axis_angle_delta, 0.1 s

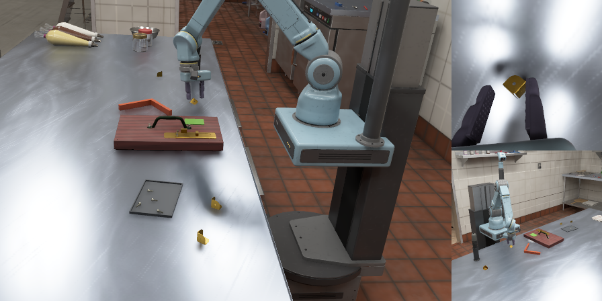R 492 -135 33, -7 17 -98, 93 36 0, 40. Base. Camera 579 1468 586, -13 -89 -43, -99 11 7

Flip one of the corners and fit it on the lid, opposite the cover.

position: 0.0 0.1 0.0; rotation: -0.92 -0.38 -0.09 5.6; gripper: 4.3
base: 0.0 0.0 0.0
